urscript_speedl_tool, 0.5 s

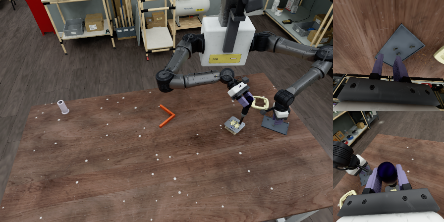R 402 803 760, 59 43 -68, -76 0 -65, 37. L 624 985 781, 13 99 -7, 6 6 100, 27. Base. Camera 1824, -2 75 66, 100 2 0

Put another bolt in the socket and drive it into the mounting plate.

speedl(in_tool([0.000, 0.000, 0.000, 0.00, 0.00, 0.00]), a=5) # right
rq_move(181) # right
speedl(in_tool([-0.036, 0.040, 0.037, 0.13, -0.14, 1.07]), a=5) # left
rq_move(230) # left
set_base([0.000, 0.000, 0.000])
